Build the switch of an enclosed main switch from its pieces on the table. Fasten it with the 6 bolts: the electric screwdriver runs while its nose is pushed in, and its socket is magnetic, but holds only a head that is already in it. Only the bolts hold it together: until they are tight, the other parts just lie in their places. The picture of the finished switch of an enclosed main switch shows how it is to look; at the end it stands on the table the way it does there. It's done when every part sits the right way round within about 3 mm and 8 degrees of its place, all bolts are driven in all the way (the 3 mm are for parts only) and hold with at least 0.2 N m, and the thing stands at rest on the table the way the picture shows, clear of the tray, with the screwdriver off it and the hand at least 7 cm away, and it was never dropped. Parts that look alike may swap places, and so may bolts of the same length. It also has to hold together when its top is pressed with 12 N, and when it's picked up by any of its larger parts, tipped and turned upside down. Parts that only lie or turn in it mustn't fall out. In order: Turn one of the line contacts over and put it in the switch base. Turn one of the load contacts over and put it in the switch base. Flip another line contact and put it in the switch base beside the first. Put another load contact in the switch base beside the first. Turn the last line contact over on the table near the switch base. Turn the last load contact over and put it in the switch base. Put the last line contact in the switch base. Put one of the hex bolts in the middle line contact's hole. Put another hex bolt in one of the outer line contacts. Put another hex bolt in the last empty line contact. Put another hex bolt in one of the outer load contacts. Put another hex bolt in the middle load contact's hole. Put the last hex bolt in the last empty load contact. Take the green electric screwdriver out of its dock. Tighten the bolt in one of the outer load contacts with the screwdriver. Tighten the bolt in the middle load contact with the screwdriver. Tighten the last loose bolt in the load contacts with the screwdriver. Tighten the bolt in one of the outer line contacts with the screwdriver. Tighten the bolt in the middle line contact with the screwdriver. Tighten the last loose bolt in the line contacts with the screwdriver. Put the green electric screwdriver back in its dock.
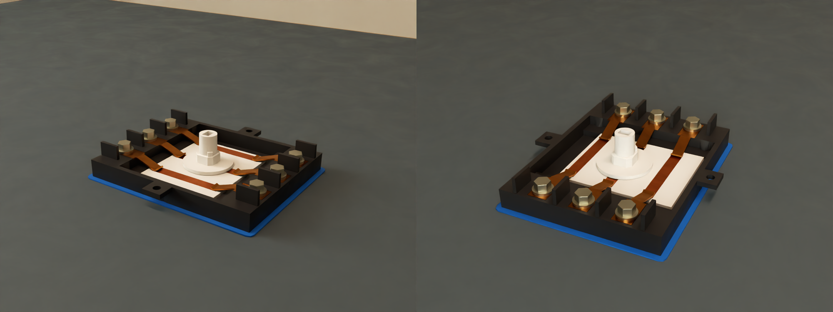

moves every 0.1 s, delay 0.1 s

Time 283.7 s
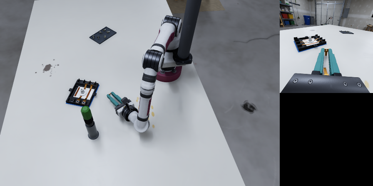C551 R470718423440519578579500561013

R502504497499499499500
R502504497497500498500
R502504497494500496500
R502504496491500493507
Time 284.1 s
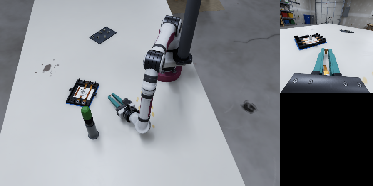C551 R471719421440523577579500561014

R502504496488500491500
R502504496486500489500
R503503496484500487500
R504503496484500487500
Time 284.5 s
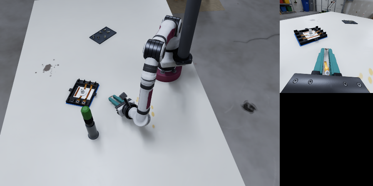C551 R472720420444543571579501562014

R503503496484500487500
R503504496484500486500
R502504497484500486500
R502503497484500487500
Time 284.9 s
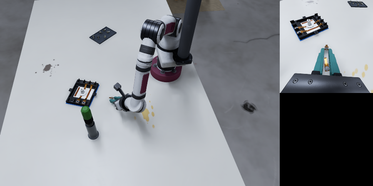C551 R474722417457571555579500562014

R502503497484501487500
R502504497484501487500
R502505497484500487500
R502505498484500487500
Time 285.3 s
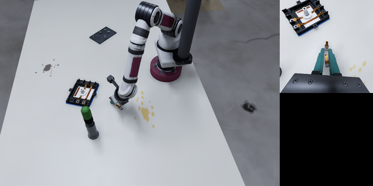C551 R475723416470587538579500561014

R502504499484500487500
R502504499484500487500
R501503499484500487500
R500502499485500488500
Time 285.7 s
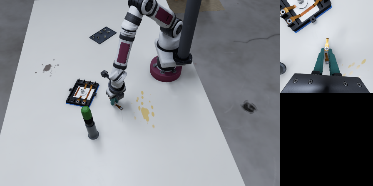C551 R476725415490599513579500561014

R500502499488500491500
R500502499492500494500
R500501499496500497500
R500500500498500499515
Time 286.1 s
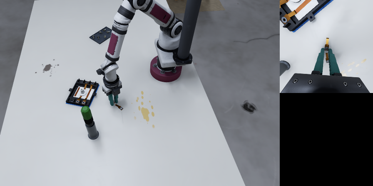C551 R475725414499600500579501561014

R500500500500500499510
hold
R500500500500500500500
hold
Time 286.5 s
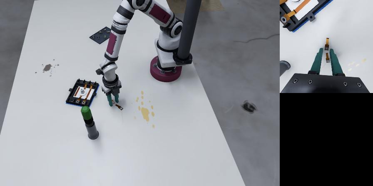C551 R475725414499600500579501561024

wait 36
R499500501
R497499504
R493497509
R491497512500500500495
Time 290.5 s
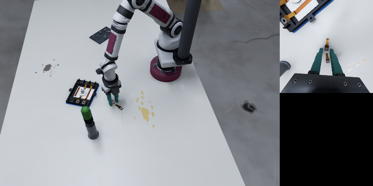C551 R475725415499600500579501561024

R491498512
R492501510501500500492
R494503507
R496503504
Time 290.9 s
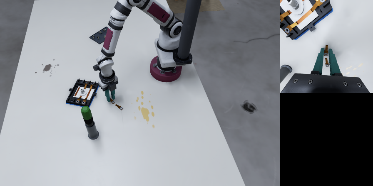C551 R471725420500600500579500561016

R498502502
hold
hold
hold
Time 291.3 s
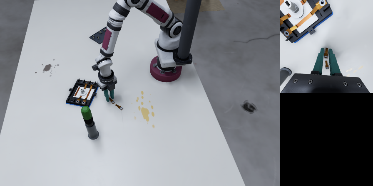C551 R470726421499600500579500561016

R500500500500500500484
hold
hold
hold
hold
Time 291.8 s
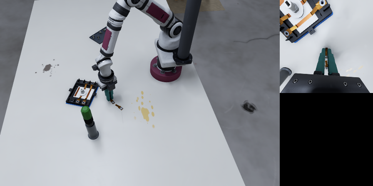C551 R470725421500600500579500561007

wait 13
R500499500
R500498500
R498493500499501500500
R495487500499503501500
R486480500499509501500
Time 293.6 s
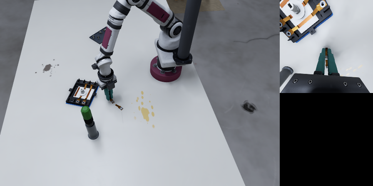C551 R469722421499600499580501560007

R475476500498516500500
R464477501497522499500
R456480502497527499500
R452486502497529498500
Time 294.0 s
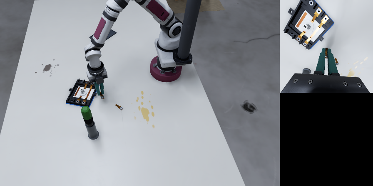C551 R455713421500600495595502532007

R450492502497529497500
R450499502497528496500
R453506502497526496500
R462514502497521497500
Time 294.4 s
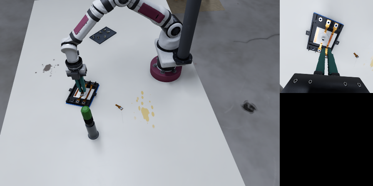C551 R434711422505599490600495492007

R472519502497515498500
R484519501498509499500
R494517500
R498512500500501501500
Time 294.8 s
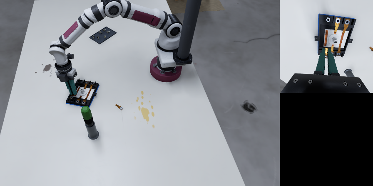C551 R426719422506599487597491477007

R500506500
hold
R500501500
hold
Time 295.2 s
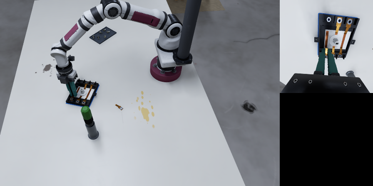C551 R426720422505599487597492477007

hold
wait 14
R500503500500500499500
R501505500
R501505500
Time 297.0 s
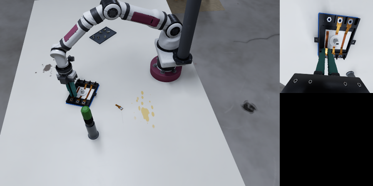C551 R426721422506599487597491477007

R500504500
R500503500
R500502500
R499501500
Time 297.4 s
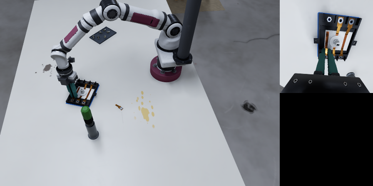C551 R426723422506599487597491477007

hold
R499501499
R499501499
R499501499501500501500
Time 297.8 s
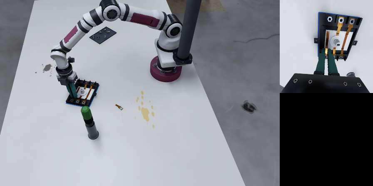C551 R425723422506599487597491477007

R499501500501500502500
R499501500501500504500
R499501500501500504500
R499500500501500503500
